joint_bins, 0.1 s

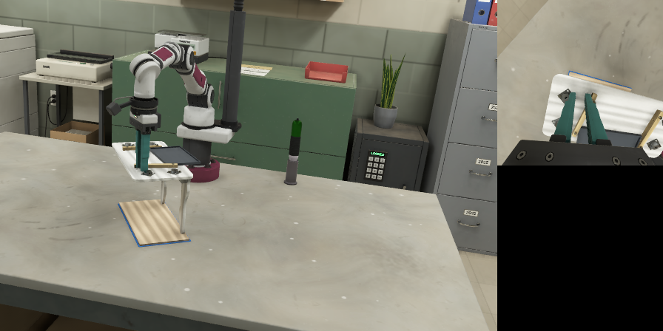R joints 0 53 43 -32 102 -166, 538 3 207, -1 -1 -100, -71 -70 1, 17. Camera 1778 473 669, -94 -15 -32, -19 98 9

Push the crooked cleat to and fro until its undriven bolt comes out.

128 128 128 128 128 128 89
